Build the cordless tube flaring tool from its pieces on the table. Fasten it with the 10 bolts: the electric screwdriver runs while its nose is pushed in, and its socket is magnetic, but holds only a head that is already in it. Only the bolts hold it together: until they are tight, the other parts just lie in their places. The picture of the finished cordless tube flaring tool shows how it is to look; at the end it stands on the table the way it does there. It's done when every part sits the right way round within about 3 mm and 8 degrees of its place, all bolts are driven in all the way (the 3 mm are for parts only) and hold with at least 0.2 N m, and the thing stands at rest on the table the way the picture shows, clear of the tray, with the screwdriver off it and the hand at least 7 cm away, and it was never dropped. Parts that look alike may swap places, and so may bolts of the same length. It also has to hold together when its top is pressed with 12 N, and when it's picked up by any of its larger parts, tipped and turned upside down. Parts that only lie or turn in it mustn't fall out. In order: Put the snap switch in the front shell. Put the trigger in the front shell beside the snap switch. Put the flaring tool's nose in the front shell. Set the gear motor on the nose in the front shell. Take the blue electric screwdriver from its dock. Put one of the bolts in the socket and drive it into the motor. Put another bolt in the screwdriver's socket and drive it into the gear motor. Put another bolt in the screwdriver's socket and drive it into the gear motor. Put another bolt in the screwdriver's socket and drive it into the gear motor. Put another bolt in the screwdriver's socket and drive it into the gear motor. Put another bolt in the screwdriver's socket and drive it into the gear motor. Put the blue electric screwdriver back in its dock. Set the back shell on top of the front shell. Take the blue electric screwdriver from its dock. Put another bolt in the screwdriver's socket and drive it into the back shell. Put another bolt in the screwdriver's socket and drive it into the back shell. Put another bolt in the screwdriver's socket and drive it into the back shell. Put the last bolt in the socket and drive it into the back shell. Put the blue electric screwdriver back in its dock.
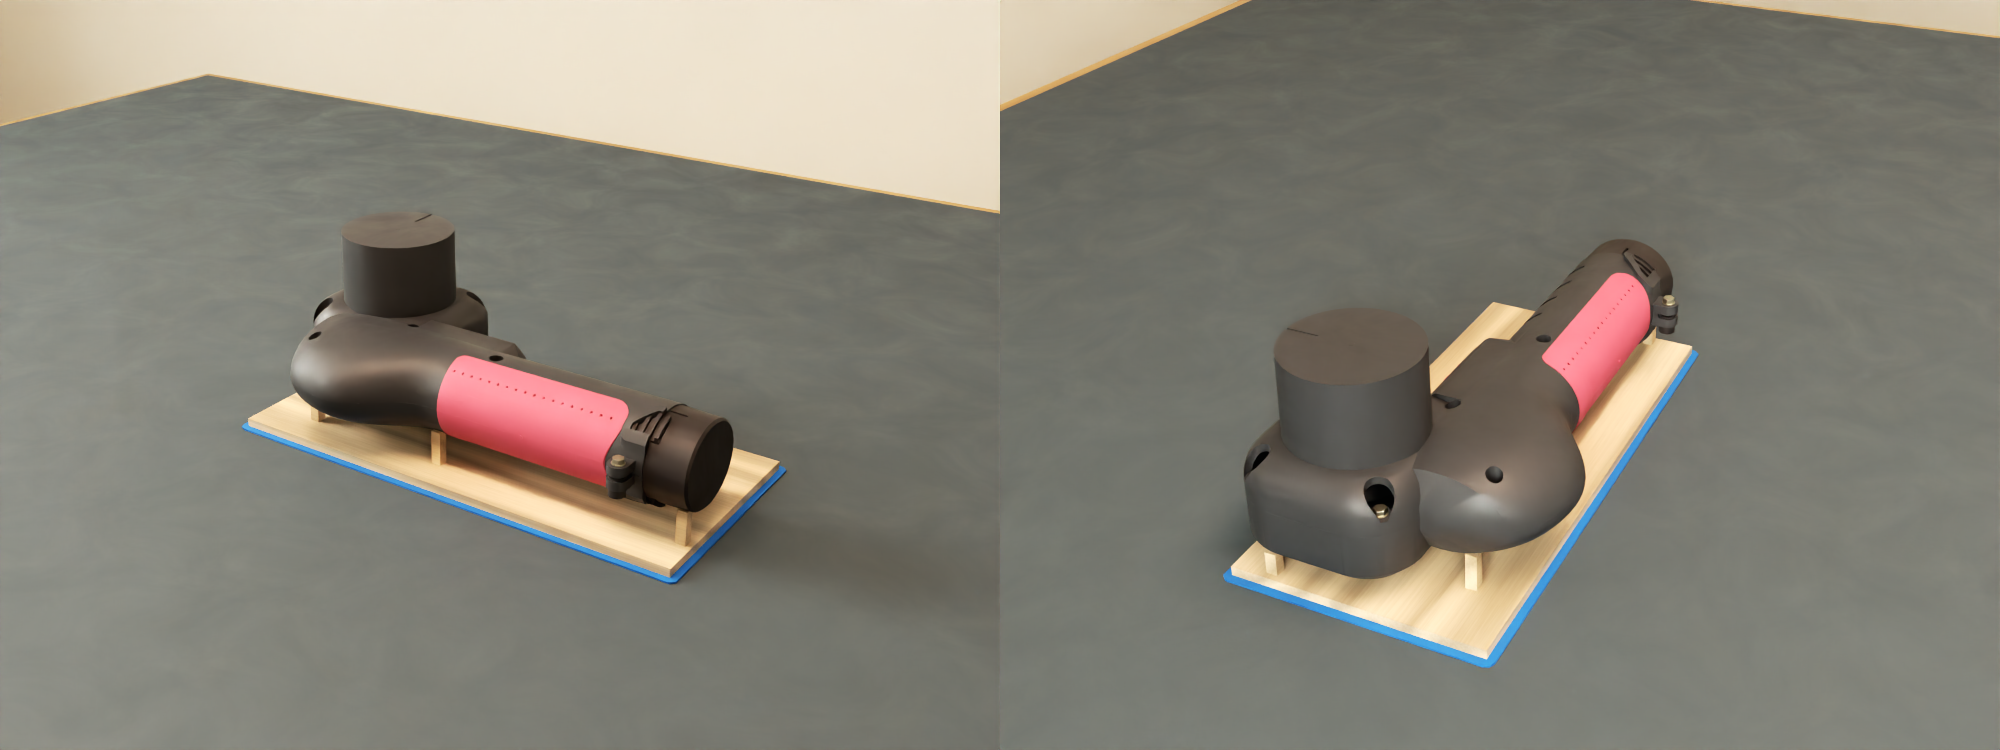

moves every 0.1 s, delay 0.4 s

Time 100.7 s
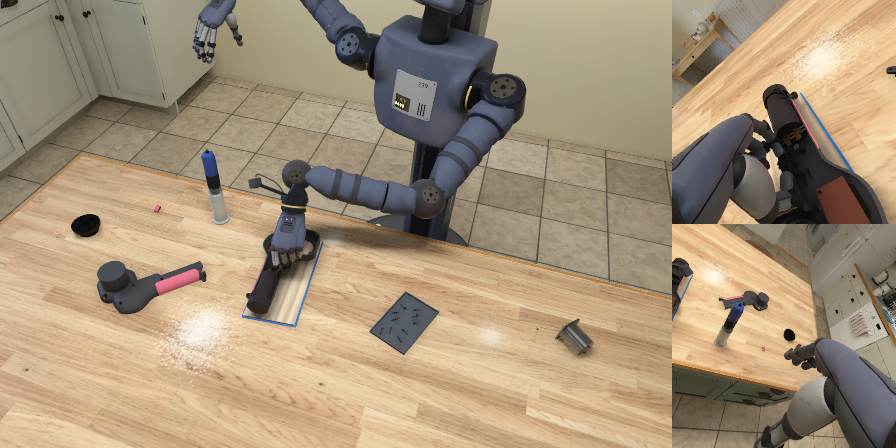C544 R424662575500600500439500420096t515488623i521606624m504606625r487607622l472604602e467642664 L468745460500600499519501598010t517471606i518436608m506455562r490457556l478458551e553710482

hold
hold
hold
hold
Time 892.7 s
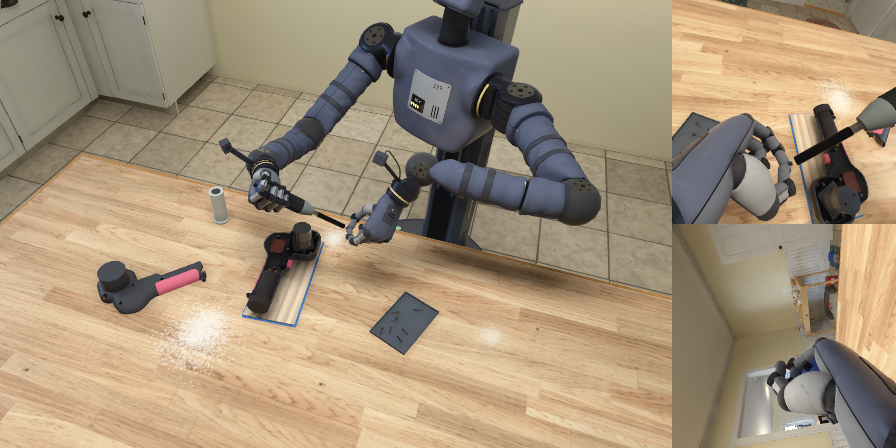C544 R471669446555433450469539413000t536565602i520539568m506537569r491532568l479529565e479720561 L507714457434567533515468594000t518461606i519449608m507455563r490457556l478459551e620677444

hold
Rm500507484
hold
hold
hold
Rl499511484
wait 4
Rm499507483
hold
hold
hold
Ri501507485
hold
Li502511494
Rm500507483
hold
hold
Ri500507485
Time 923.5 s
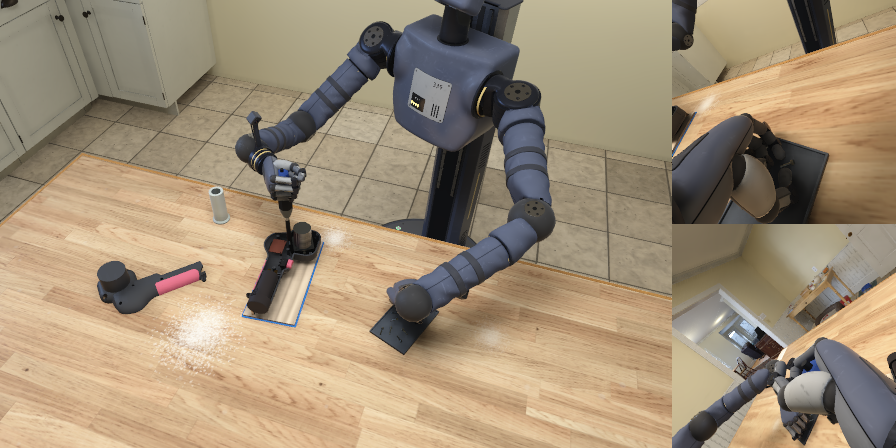C544 R485691473596501472472493404000t535565602i520539568m506537569r491532568l479529565e472725579 L547757433518598504514502401003t518466605i518440607m507456573r490460565l479461559e602692446

R502500502i500506485 Lt499506504i499497502m500500501l500500501
R500500502m500507483 Lt499506503
R498499502 Lt499506503i499498501
R498499500 Lt498506503i499498501
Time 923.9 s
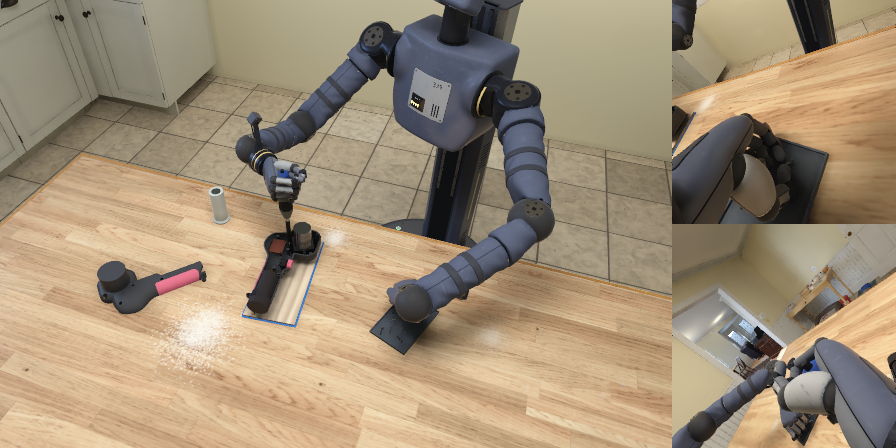C544 R485691473596502472472493404000t536565602i521539568m506537569r491532568l479529565e473725578 L547757433518598505514502401000t518464605i519441607m506456573r490460566l479461559e602692446

R498499499
R500500499
R501501499i499507485r499507479 L501500499t499505502
hold
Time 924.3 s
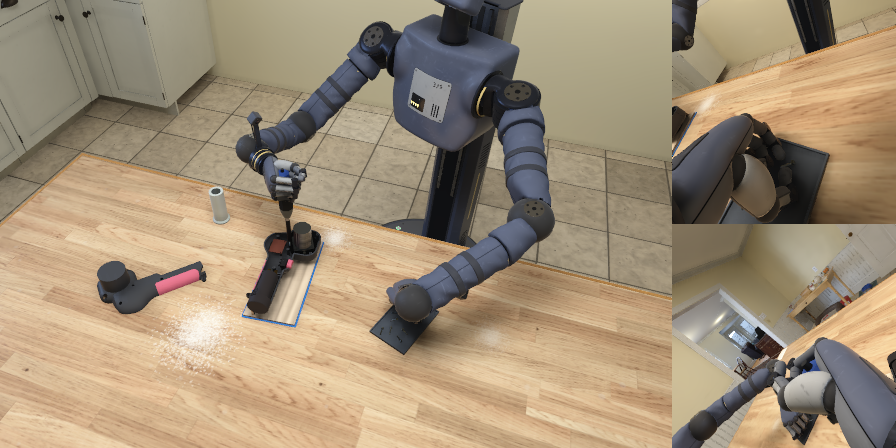C544 R485691474596501472472493404000t536565602i520539568m506537569r491532568l479529565e473725579 L547757433518598505514502401003t518466605i518440608m506456574r490460566l479461560e602692446

Rm499507484
L501503500t500502501i500501499
hold
Rt499508493 L500500500t500501501
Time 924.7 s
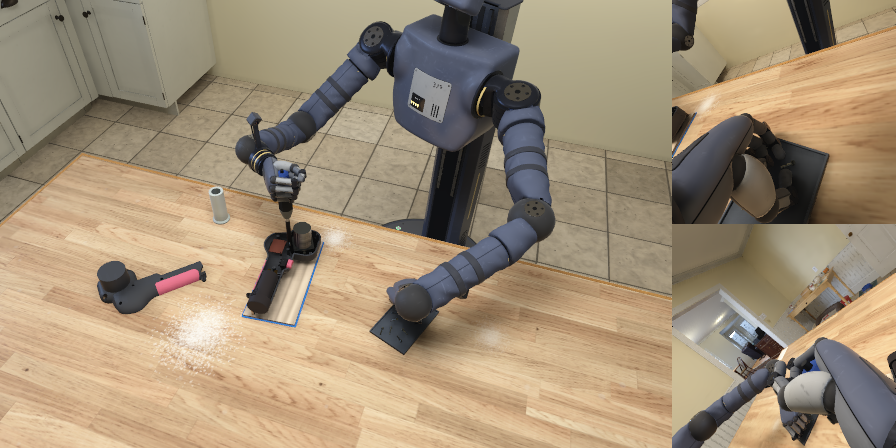C544 R485692473596501472472493404000t536565602i520539568m506537569r491532568l479529565e473726578 L547757433518598505514502401006t517468606i518438609m506456574r490460566l479461560e602692446

L501503500
Rl500511484 Lt500500501
Rm500507483 Lt500499500
Rt498507496
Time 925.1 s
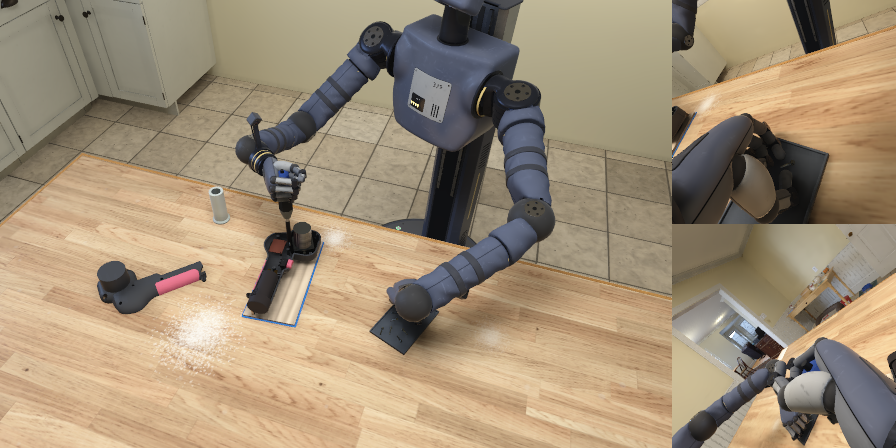C544 R485692473596501472472493404000t536565602i520539568m505537569r491532568l479529565e473725578 L547757433518598505514502401006t517469606i518439608m506456574r490460566l479461560e602692446

Ri500506485
L500500501t500499500
Rt498507496
hold
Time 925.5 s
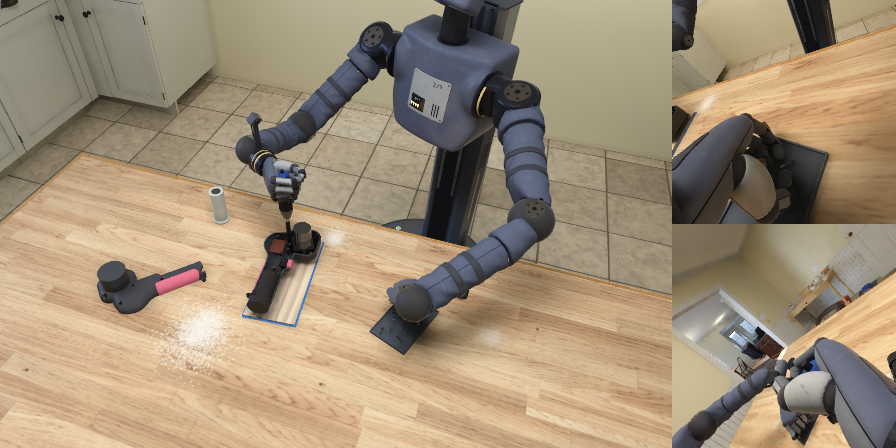C544 R485692473596501472472493404000t536566600i520539568m505537569r491532568l479529565e473725578 L547757433518598504514502401005t517468606i518439608m506456574r490460566l479461560e602692446

Rt498507496 Lt501500500
Rm501507484 L501502500
Rt498507496
hold
L500499500
Li500501501
Rl499511484 L501502500t500500501
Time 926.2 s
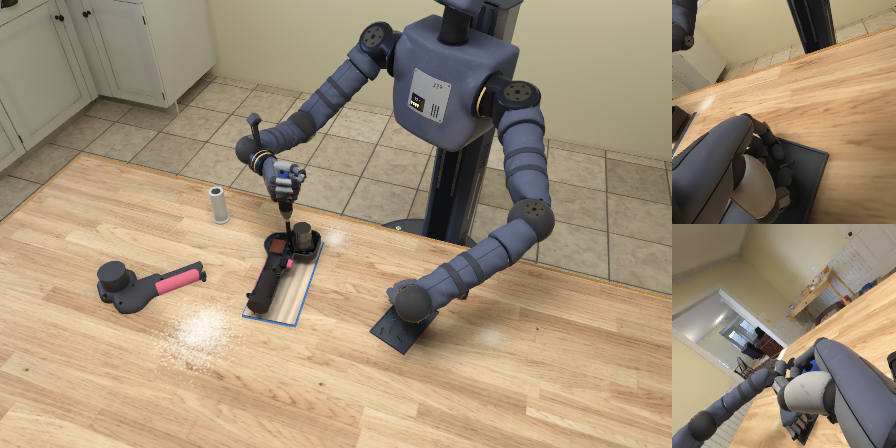C544 R485692473596501472472493404000t536566602i520539568m506537569r491532568l479529565e473725578 L547757433518598505514502401004t518467605i518439607m506456574r490460566l479461560e602692446

hold
Rm500507483 L501502500
Lt499500501
hold
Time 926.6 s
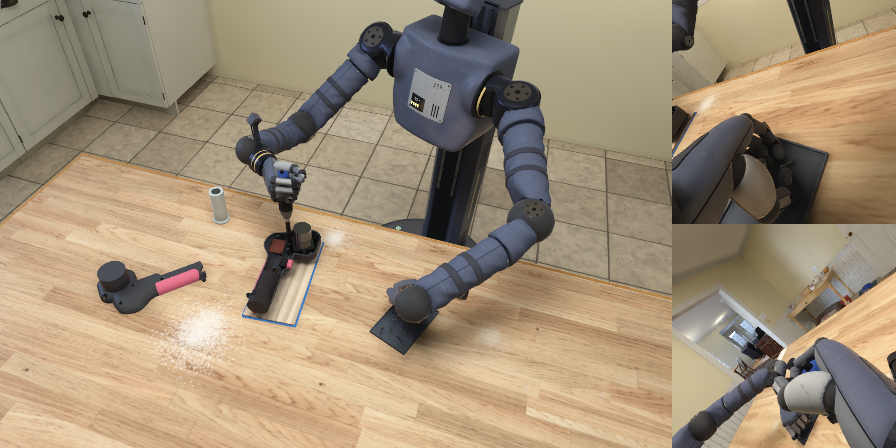C544 R485692473596501472472493404000t536565602i520539568m506537569r491532568l479529565e473725578 L547757433518598505514502401004t518467605i518439608m506456574r490460566l479461560e602692446

Li500499500
hold
Lt499500502
hold
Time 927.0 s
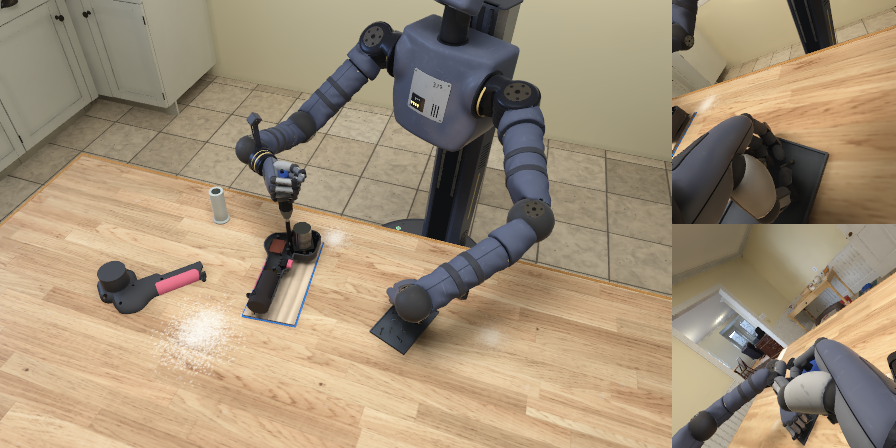C544 R485692473596501472472493404000t536565602i520539568m506537569r491532568l479529565e473725578 L547757433518598505514502401003t518467606i518440608m506456574r490460566l479461560e602692446

Lt499501502
hold
hold
Lt499502502
Rm499507484
